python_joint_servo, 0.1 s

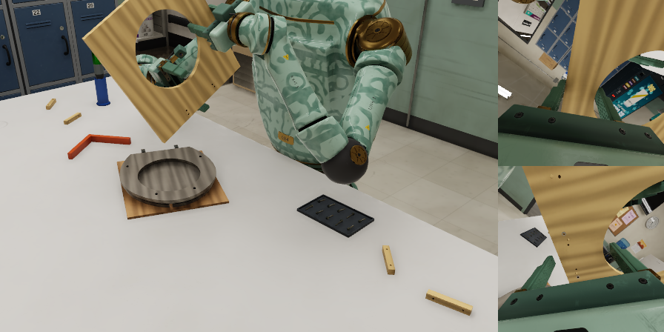R joints 38 46 -32 123 139 -53 74, 419 -57 1000, -1 100 0, 51 0 86, 103. L joints 64 23 -32 131 104 -61 43, 392 -41 1165, 0 -100 0, 86 1 -51, 55. Torso joints 230. Base. Camera 1081 906 1402, -58 -67 -46, -75 66 0
right.servo_j([0.669, 0.801, -0.564, 2.143, 2.420, -0.931, 1.296])
right.gripper.move(0.103)
left.servo_j([1.119, 0.393, -0.553, 2.278, 1.819, -1.063, 0.746])
left.gripper.move(0.055)
torso.move(0.230)
base.move(0.000, 0.000, 0.000)

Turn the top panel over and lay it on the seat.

right.servo_j([0.671, 0.800, -0.565, 2.142, 2.422, -0.932, 1.297])
right.gripper.move(0.066)
left.servo_j([1.117, 0.391, -0.551, 2.279, 1.818, -1.062, 0.738])
left.gripper.move(0.044)
